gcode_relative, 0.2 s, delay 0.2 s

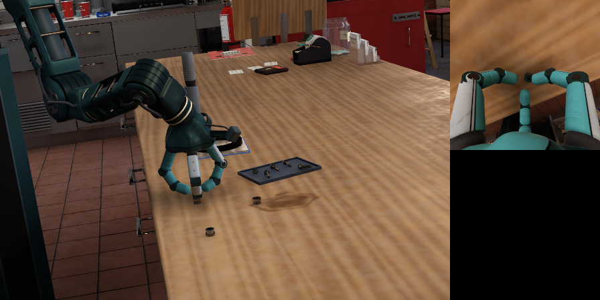R 476 -105 775, 1 0 -100, -56 -83 0, 27, tips 0 -22 137, 19 11 136, -19 11 136. Base. Camera 995 -1219 1194, -36 89 -27, 93 35 -11

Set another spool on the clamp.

G91 G1 X0.0 Y0.0 Z0.0 A0.0 B0.0 C0.0 S27.1
